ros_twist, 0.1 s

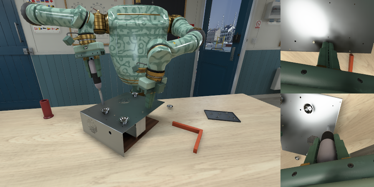R 412 -234 248, 8 11 -99, -35 -93 -13, 30. L 500 -20 131, -15 -12 -98, -57 82 -1, 0. Base. Camera 980 -120 364, -93 13 -35, 14 99 -1

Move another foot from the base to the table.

right_twist: {linear: {x: 0.000, y: 0.000, z: 0.000}, angular: {x: 0.00, y: 0.00, z: 0.00}}
right_gripper: {position: 0.000}
left_twist: {linear: {x: 0.000, y: 0.000, z: 0.000}, angular: {x: 0.00, y: 0.00, z: 0.00}}
left_gripper: {position: 0.005}
cmd_vel: {linear: {x: 0.000, y: 0.000}, angular: {z: 0.00}}
